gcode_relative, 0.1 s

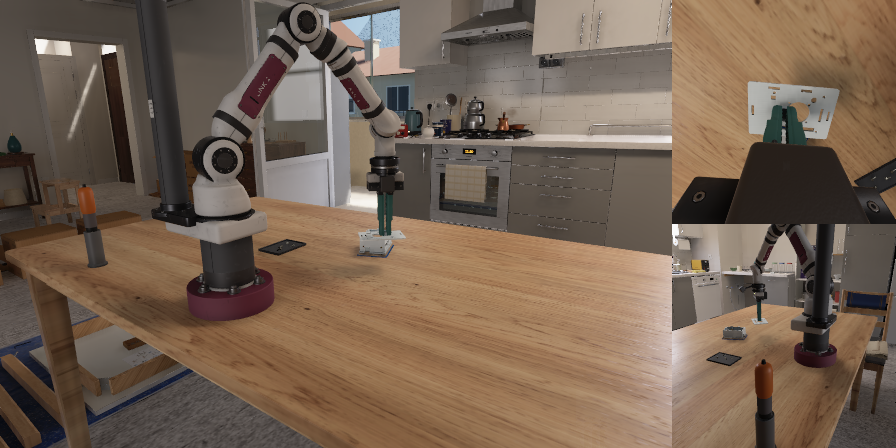R 353 -138 91, -1 0 -100, -68 73 0, 4. Camera -507 -701 372, 74 62 -25, 63 -77 -3

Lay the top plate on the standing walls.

G91 G1 X4.2 Y3.4 Z0.9 A-0.2 B0.0 C3.2 S0.0
